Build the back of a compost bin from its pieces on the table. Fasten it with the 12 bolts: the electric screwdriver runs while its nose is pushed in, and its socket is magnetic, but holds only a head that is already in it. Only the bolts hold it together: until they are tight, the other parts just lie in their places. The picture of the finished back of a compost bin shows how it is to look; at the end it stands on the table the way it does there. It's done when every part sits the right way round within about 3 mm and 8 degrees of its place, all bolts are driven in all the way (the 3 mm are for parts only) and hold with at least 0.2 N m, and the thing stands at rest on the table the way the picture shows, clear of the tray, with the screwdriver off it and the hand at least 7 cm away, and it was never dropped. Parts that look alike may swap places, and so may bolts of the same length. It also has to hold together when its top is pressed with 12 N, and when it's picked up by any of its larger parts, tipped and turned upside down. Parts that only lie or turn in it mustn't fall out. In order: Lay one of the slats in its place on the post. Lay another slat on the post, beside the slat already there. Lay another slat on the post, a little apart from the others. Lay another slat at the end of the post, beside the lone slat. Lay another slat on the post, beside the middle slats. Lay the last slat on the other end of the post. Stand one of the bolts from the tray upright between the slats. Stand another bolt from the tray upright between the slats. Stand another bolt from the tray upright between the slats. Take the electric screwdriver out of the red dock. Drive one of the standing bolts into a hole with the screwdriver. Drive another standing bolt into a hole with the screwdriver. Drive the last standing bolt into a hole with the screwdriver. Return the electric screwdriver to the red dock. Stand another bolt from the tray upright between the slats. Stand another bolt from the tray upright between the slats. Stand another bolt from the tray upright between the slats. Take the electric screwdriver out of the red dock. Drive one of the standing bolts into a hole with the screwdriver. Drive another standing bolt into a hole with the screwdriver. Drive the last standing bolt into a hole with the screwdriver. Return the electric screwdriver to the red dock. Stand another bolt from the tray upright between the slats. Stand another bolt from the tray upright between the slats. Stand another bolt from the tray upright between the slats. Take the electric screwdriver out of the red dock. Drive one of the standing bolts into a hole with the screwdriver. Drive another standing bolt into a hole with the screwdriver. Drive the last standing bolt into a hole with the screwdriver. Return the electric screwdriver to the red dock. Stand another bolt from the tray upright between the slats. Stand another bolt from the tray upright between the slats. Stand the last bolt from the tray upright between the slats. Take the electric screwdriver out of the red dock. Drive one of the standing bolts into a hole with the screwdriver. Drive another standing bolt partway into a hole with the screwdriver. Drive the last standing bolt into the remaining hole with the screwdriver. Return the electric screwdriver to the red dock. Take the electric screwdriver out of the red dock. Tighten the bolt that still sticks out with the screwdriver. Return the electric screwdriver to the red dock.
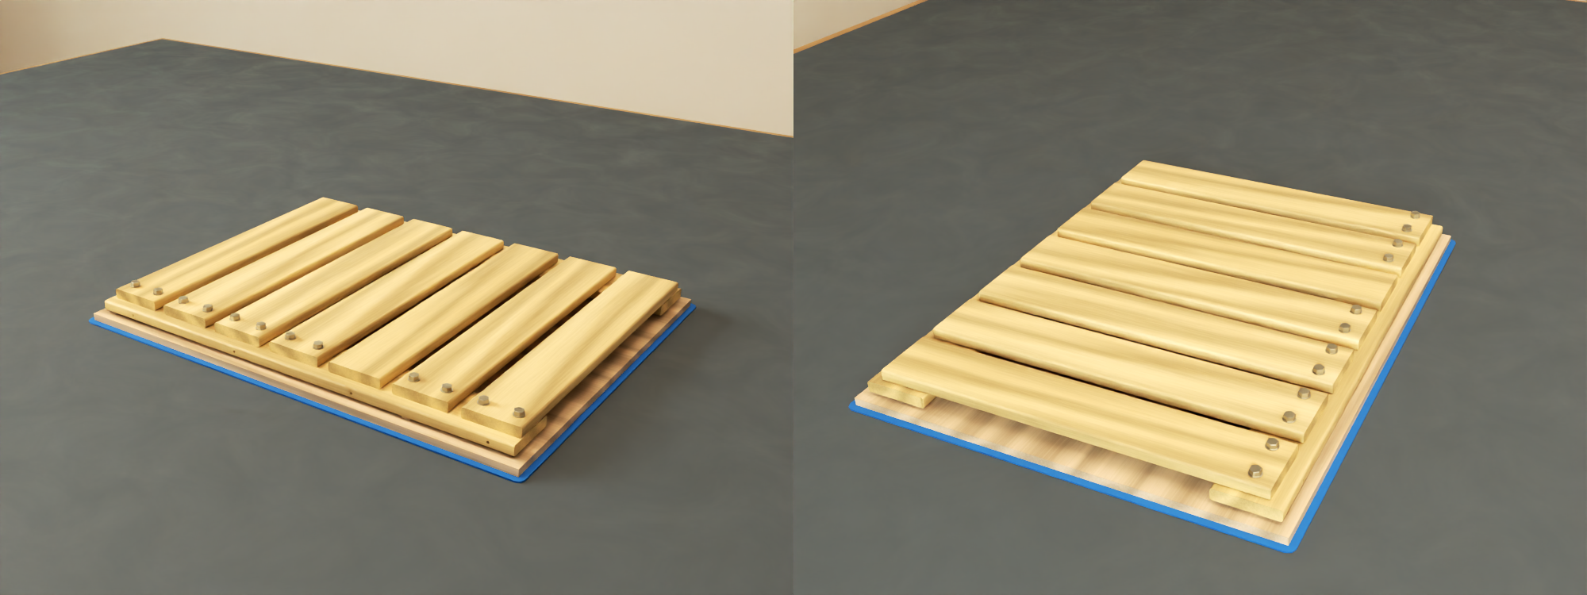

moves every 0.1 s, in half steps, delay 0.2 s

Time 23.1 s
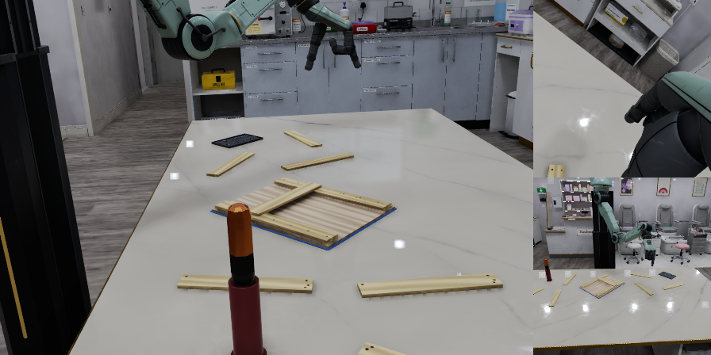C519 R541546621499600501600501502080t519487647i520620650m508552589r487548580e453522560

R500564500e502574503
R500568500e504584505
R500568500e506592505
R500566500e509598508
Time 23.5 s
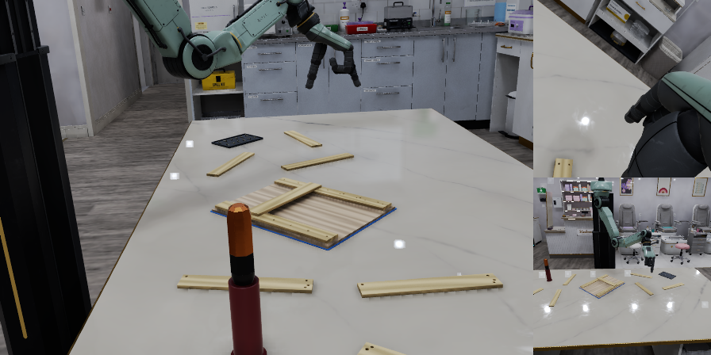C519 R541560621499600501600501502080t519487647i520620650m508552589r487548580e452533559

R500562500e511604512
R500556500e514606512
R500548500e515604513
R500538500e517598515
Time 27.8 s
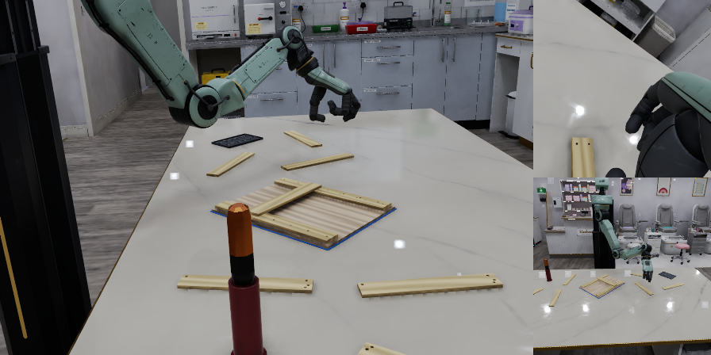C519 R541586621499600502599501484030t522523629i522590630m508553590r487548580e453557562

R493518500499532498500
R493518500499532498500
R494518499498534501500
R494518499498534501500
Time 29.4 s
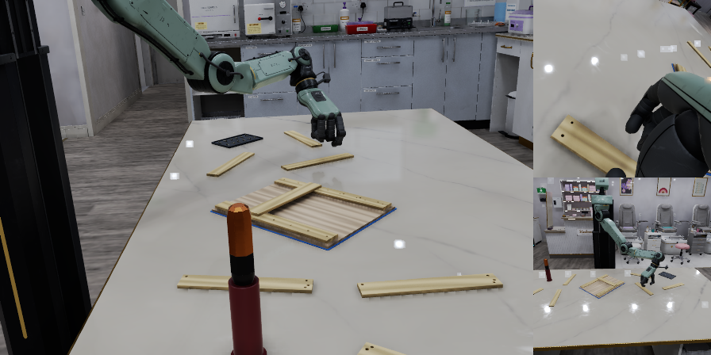C519 R537601621501600502545501411030t522523629i522590630m508553590r487548580e462540580

hold
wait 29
R495504496i500499500
R489516488
R481526479
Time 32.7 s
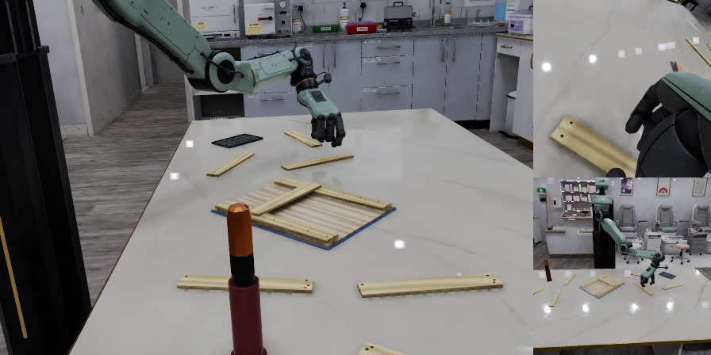C519 R537601621500600502545501410030t522523629i522590630m508553590r487548580e462540580

R478534474t500504499i501497499m500500498r500500499
R480536477t500507499i501494498m500499496r500500496
R488532487t500508499i501493498
R495524496t500498501i500502501m500500502r500500501
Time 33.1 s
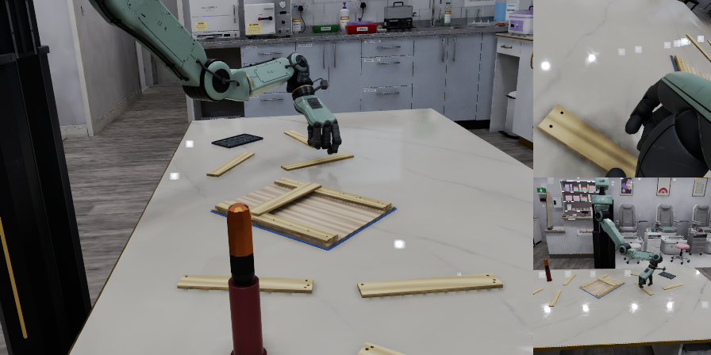C519 R532608616500600502545501410027t522525628i522588630m508553589r487548579e458547575

R500516500i499505502
R500508500m500501503
R500504500
hold
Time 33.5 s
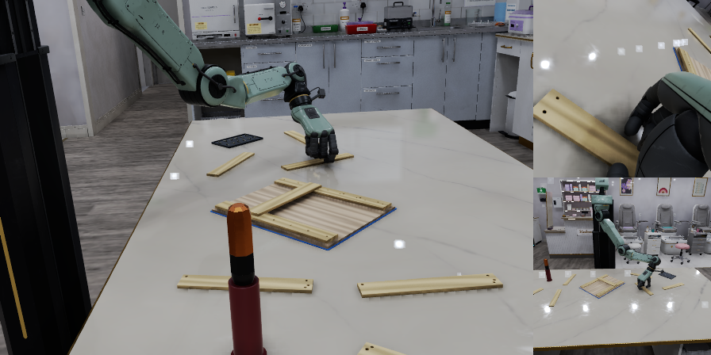C519 R531613615500600502545501410026t522525629i522588630m508552590r487548579e457547575

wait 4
Rt500502500i500498500
Rm500500499
R500504500t500505499i500496499m500500496r500501497
Rt500507498i501493498r500500496
R500502500m500500496
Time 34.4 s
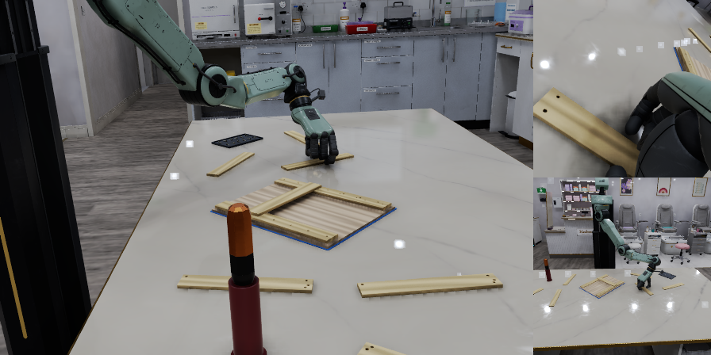C519 R532613615501600501544501410024t522526629i522587630m508553589r487548579e457547575

Rt500498500i500502501m501500500r500500499
Ri500502502m500500504r500500504
Rt500500501i500499501m500500503r500500503
Rt500502500i500497500m500500498r500501499
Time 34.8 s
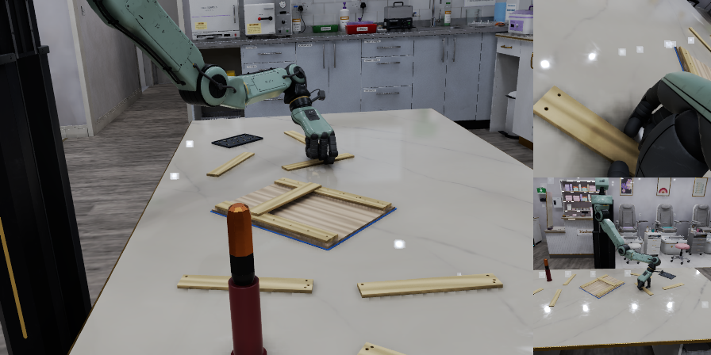C519 R531613615500600502545501410021t522528628i523583629m508553587r487548577e457547575

Rt500504499i500496499r500500496
R500500500t500504499i500496499m500500496
Rt500503500i500497500m500500496r500500497
Rr500501497
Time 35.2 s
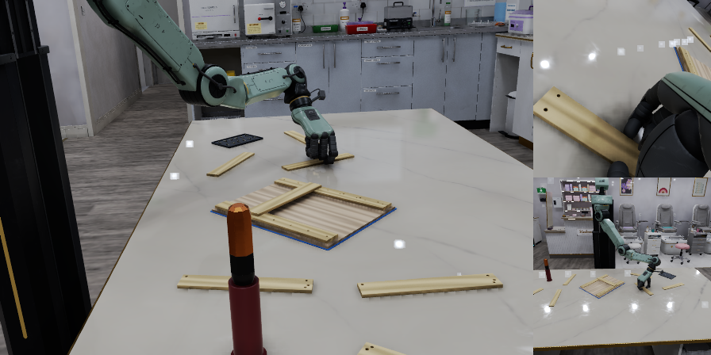C519 R532613615500600502545501410018t522530628i523581629m508553585r487548575e457547575

Rt501504499i501496499m500500497
Rt501505499i501495499m500500497r500501498
Ri501494498r500501498
Rt501506498i501493498m500501497r500501497
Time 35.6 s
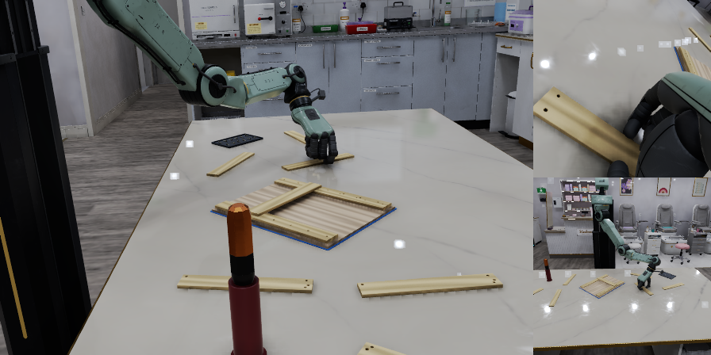C519 R532613615500600502545501410017t522531629i523581630m508553581r487550572e457547575

Rm500501497
R500504500r499501498
Rm500500498r499501498
hold
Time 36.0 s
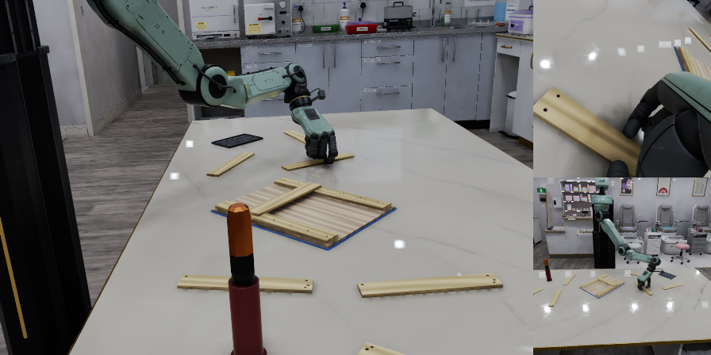C519 R531613615501600502545501410018t522531629i523581630m508554577r486551569e457547575

hold
hold
hold
Rt500506498
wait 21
R498502501
R498492501
R500482500
R502474496
R503472485500498500500
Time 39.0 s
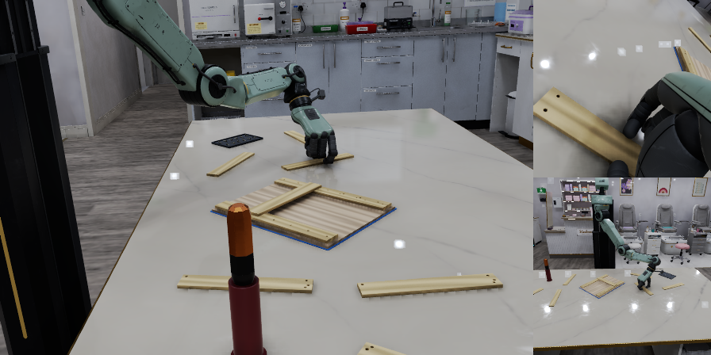C519 R531611615500600502545501410017t522531629i523581630m508554576r486551568e457548574

R507468467500496500500
R514466446503494500500
R521464426504494502500
R523466412504492502500
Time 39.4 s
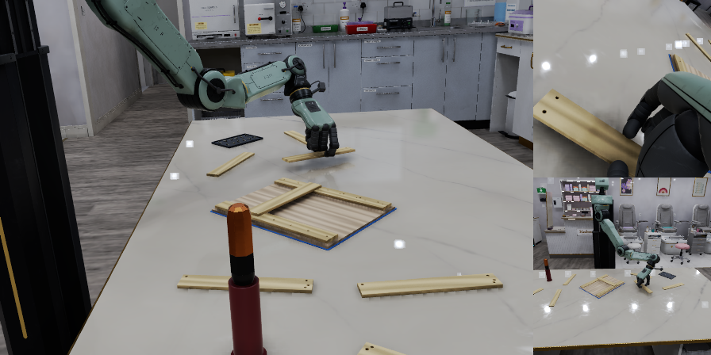C519 R533605610501600502547502412017t522531629i523581630m508554576r486551568e456552569

R520472407504490499500
R514478406503490500500
R506486405504492502500
R500494404504492502500
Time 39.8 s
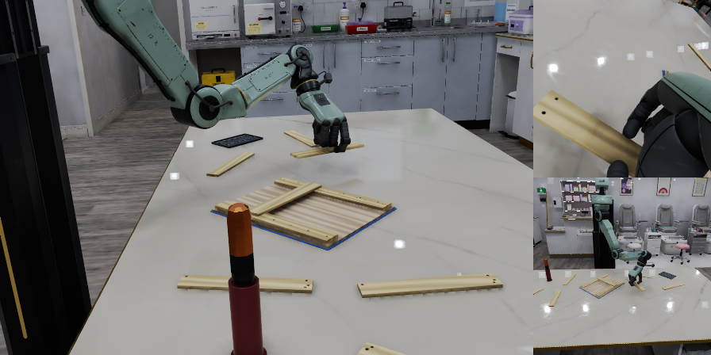C519 R537598591500600507553506415017t522531629i523581630m508554576r486551568e453560555

R495498401503490500500
R488498401504488499500
R477500404506488501500
R471502406504490502500
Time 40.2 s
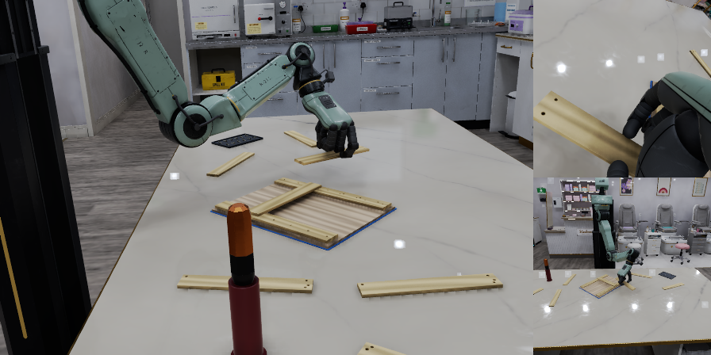C519 R536596569498599510559509420017t522531629i523581630m508554576r486551568e445567541

R464504409504490502500
R456508413505488504500
R451514416505488504500
R449518423504490502500
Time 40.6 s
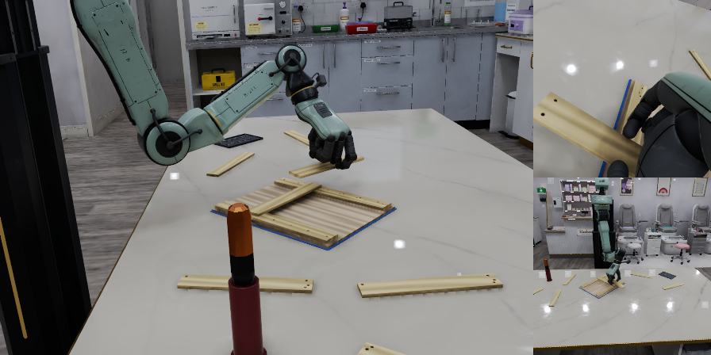C519 R529596549496599515566514426017t522531629i523581630m508554576r486551568e433572530

R452522436504490502500
R460522455503492500500
R478522474
R493520488
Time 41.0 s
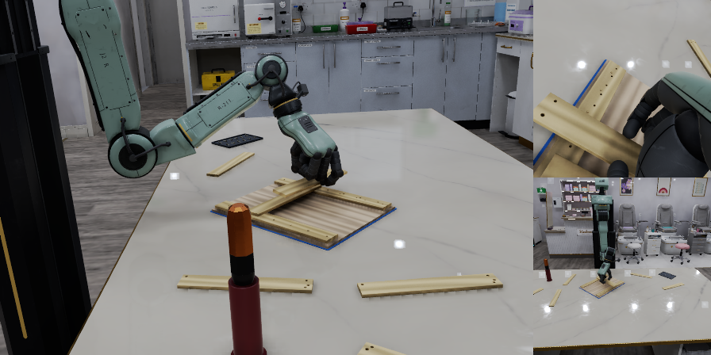C519 R518600533492598519572518433017t522531629i523581630m508554576r486551568e418574523

R499512496498500501500t501506498
hold
hold
hold
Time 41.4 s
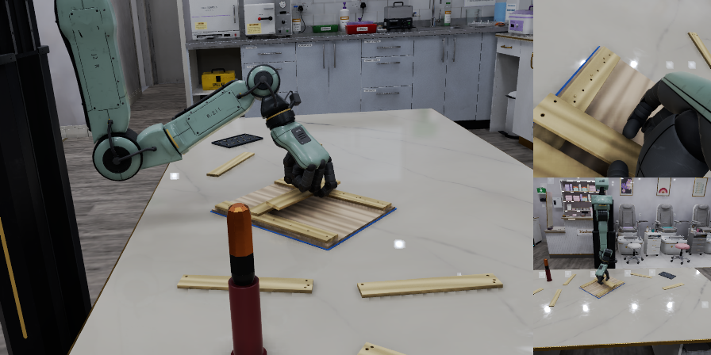C519 R516604531492598518572518433017t522531629i523581630m508554576r486551568e416574523

hold
hold
hold
hold
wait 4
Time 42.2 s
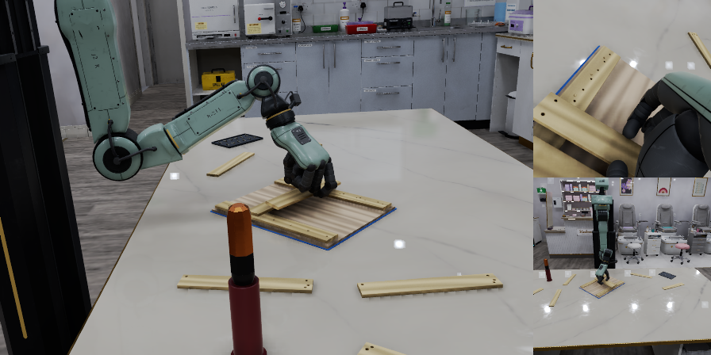C519 R516604531492598518572518433017t523531629i523580630m508554576r486551568e416574523

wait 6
Rt500506498
hold
hold
hold
R498502497502500499500
R496506491500500497500
R492510486499500496500
R491512484501500494500
R493510488
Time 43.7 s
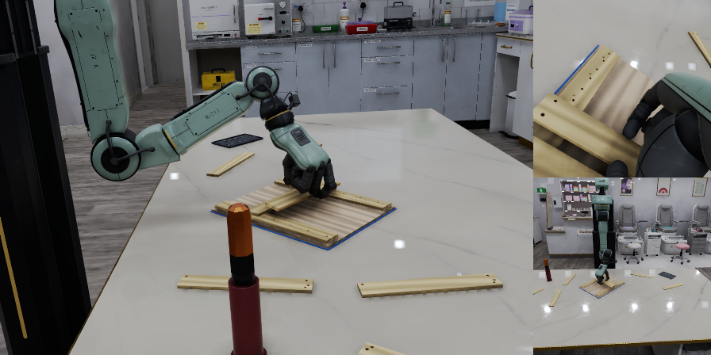C519 R515605530493598518572517433017t523531629i523580630m508554576r486551568e413574522

R498508494500502497500
R502506499
R500504500
R499500498
